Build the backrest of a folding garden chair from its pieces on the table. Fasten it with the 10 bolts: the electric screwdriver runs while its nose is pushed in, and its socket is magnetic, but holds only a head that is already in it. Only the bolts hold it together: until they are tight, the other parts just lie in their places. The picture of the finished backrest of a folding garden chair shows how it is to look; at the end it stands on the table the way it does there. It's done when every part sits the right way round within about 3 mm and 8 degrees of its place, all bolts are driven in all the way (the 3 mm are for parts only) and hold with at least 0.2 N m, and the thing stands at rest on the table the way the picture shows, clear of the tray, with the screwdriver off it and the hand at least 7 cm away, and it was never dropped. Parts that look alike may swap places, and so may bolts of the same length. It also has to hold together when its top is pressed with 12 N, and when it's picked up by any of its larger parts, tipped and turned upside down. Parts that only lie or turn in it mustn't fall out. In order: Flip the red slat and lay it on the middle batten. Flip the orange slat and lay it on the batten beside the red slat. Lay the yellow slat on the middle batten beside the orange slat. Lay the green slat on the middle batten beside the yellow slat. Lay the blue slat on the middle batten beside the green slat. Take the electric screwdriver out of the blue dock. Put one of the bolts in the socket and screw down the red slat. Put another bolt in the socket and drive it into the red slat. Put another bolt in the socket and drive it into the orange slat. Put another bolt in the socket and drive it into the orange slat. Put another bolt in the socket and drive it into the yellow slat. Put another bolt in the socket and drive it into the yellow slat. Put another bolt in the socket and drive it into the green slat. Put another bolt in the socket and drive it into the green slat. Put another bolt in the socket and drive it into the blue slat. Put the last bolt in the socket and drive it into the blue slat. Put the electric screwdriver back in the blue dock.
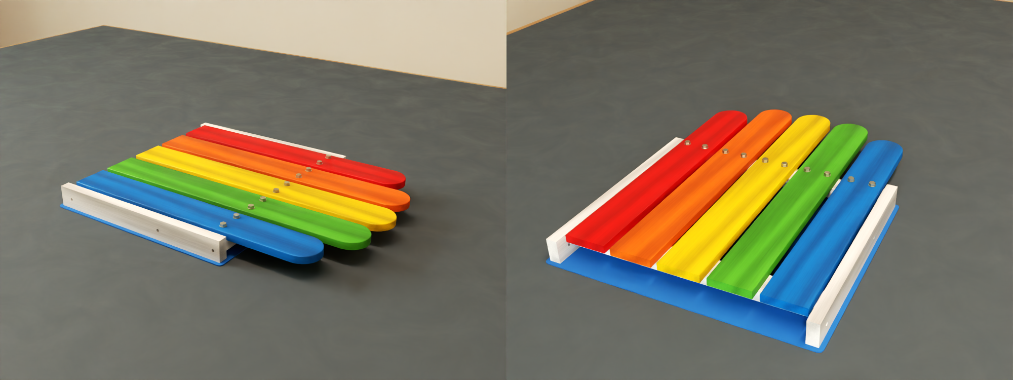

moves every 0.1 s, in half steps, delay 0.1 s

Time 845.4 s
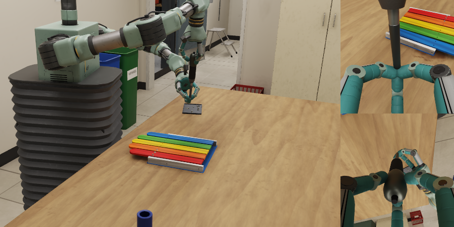C520 R529585660498598521455481587028t500475644i518510643m482510643e486545595 L528633671522549415418462457000t500507633i506496634m493496633e476587777

Rt499515493 Lm506503496
Rt499515493m517487489 L498496499496500499500
Rt499515493 L497496498492500497500
Rt499515493 L497496498488500496500i495504496
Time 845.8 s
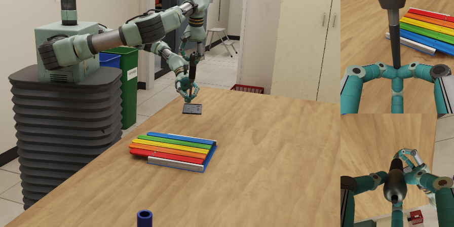C520 R529585660498598521455480587028t500475644i518510643m482510643e486545595 L529633671522548415418462458000t500507633i506496634m493496633e476589777

Rt499515493 L497498498483502496500m505502497
Rt499515493 L498498496481502496500t500498498i496503496m504502497
Rt499515493 L498498496481500496500
Rt499515493 L498496496485500497500i497503497
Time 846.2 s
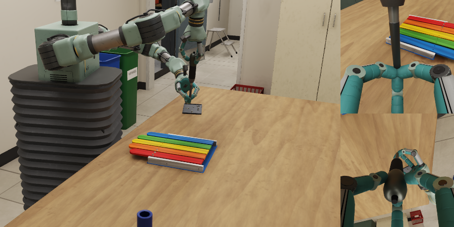C520 R529585660498598521455480587028t500475644i518510643m482510643e486545595 L529633670522538410416460462000t500508633i506496634m493496633e472597778

Rt499515493 L497498498t500498499m504502498
Rt499515493 L496504499497500498500
Rt499515493 L496514502
Rt499515493 L497524505502500501500
